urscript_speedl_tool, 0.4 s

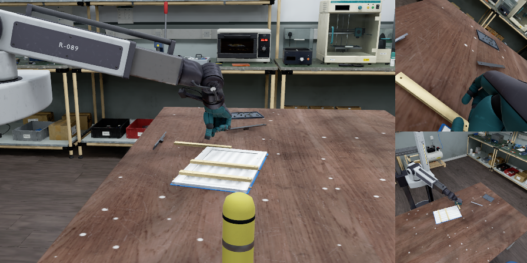R 42 378 1315, -6 100 -6, 30 7 95, 10, tips 17 27 104, 18 68 106, 6 36 86, -8 31 78, -18 32 70. Base. Camera 1165, 0 26 97, 100 0 0

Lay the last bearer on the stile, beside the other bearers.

speedl(in_tool([0.053, 0.002, 0.058, -0.13, -0.09, 0.01]), a=5)
rq_move(228)
set_thumb([0.000, 0.000, 0.000])
set_index([0.000, 0.000, 0.000])
set_middle([0.000, 0.000, 0.000])
set_ring([0.000, 0.000, 0.000])
set_little([0.000, 0.000, 0.000])
set_base([0.000, 0.000, 0.000])
